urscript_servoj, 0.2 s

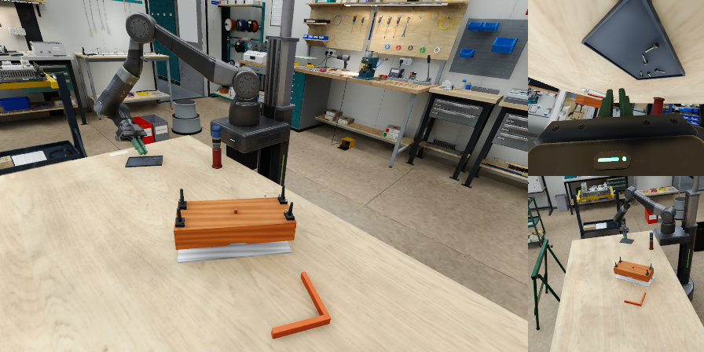R joints 34 72 68 38 83 9, 474 -179 66, -8 80 -59, -91 -30 -29, 10. Torso joints 533. Base. Camera 852 920 552, -63 -61 -48, -72 69 7
servoj([0.6009, 1.2590, 1.1850, 0.6696, 1.4535, 0.1533])
rq_move(232)
set_torso([0.533])
set_base([0.000, 0.000, 0.0000])

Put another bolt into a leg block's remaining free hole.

servoj([0.7104, 1.3103, 1.1161, 0.6848, 1.4895, 0.3317])
